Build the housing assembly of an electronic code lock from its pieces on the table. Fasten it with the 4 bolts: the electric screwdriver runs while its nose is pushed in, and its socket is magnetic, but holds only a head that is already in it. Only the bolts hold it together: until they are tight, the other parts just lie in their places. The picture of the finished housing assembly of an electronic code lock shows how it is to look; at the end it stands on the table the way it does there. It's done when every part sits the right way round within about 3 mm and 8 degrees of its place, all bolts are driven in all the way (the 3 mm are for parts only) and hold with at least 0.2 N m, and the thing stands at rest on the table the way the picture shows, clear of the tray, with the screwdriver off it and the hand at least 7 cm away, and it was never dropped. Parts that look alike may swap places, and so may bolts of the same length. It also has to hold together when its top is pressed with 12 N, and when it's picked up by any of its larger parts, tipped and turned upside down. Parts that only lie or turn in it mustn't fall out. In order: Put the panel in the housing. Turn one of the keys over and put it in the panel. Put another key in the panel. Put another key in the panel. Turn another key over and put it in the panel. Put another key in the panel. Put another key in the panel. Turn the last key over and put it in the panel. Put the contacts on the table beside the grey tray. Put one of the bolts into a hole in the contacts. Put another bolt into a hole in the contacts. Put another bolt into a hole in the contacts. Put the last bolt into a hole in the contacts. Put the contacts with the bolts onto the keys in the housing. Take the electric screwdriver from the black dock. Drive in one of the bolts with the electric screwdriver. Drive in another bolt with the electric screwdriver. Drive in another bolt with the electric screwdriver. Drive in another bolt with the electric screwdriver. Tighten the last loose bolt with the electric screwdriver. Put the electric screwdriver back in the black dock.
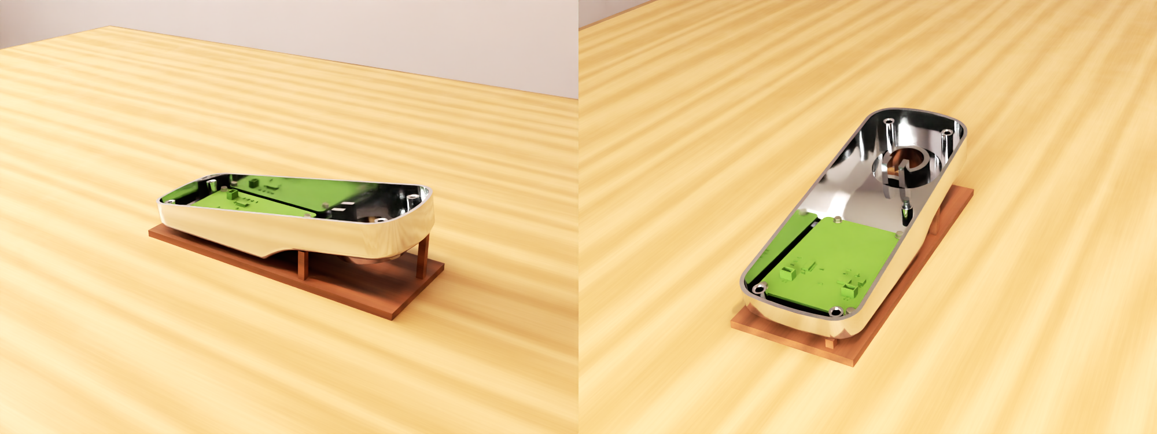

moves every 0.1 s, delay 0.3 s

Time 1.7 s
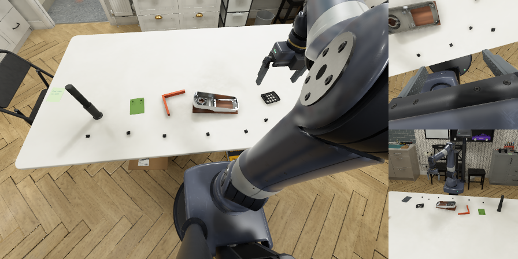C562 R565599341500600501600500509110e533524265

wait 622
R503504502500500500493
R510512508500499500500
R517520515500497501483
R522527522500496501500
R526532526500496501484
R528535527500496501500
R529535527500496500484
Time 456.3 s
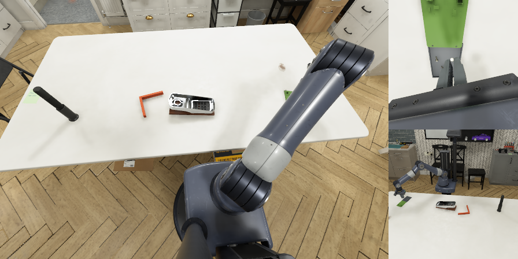C562 R637656372505599486598498519007e584561323

hold
hold
hold
hold
hold
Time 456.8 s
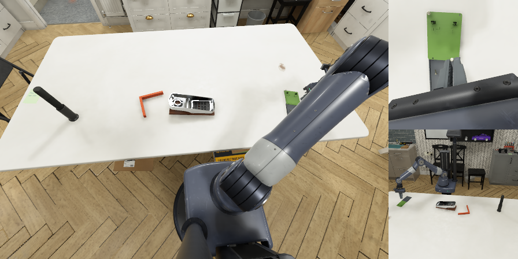C562 R639656375499598521599498517007e586555314

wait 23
R500503498499500500500
R500512496494500500500
R499517495491500499500
R498516496493500499500
R499511497
R499507498499500500500
hold
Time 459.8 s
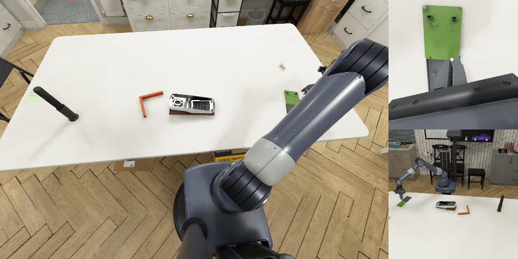C562 R639661374499599513598499517007e587558317

R500500500
R500500500501500500500
R500500499503500501500
R499500498507500501500
R499501499512500502500
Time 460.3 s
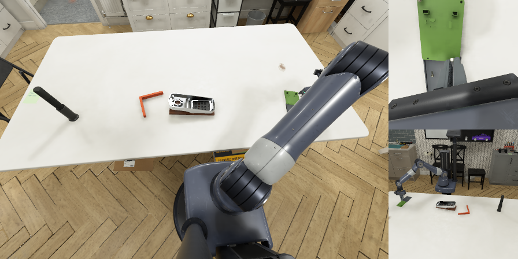C562 R639665373499599510598499517007e588560318

R499501499514500503500
R500501499511500502500
R500500499507500501500
hold
hold
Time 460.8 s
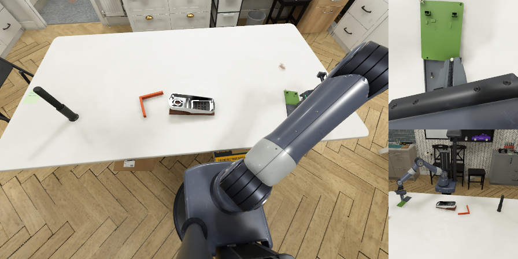C562 R639665373496597526599499517007e590558314

hold
hold
hold
hold
hold
hold
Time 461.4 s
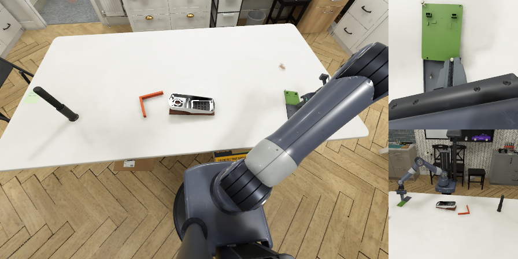C562 R639665373495595532599499517007e590557313

hold
hold
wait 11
R500500500500500500506
hold
R499498499
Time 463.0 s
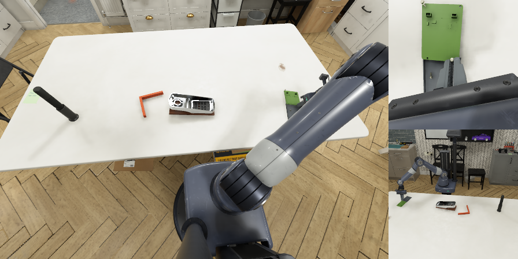C562 R639666373495595532599499517007e590557313

R500492499
R501484500
R500480500
R499481499
R499487499
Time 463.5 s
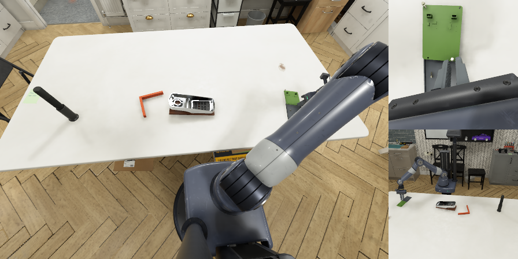C562 R639663373495595532599499517013e590557312

R500495500
hold
hold
hold
hold
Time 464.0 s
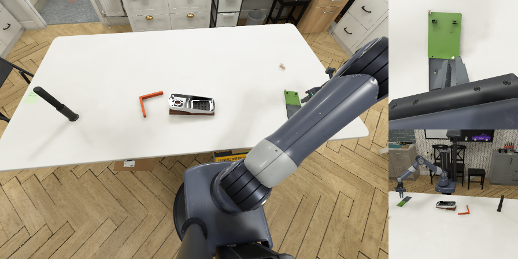C562 R640657373495595532599499517013e588553311

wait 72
R498499499500497499505
R495499497498489496500
R492499496496480493500
R490499496494470491500
R488499495493464490504
R487500494493462490500
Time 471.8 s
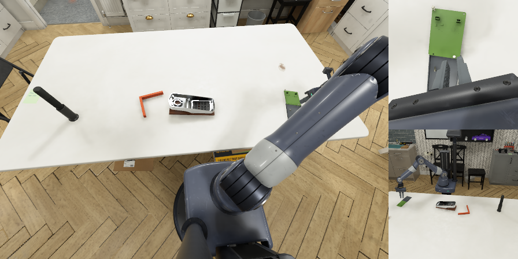C562 R638657372496596529596496528018e587553311

R486500493492461492504
R486500493492461493500
R487500494492461494504
R487501493492462496500
R490504494493468498500
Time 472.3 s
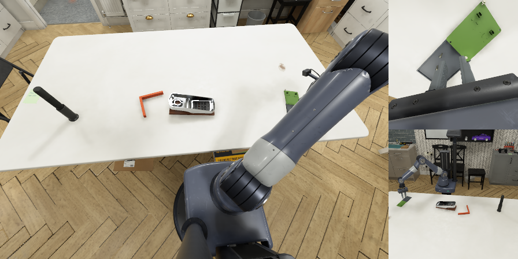C562 R632657369498599513554490584026e583551313

R493511496495480499500
R496515498498490499500
R498509499
hold
R500499499500500500500
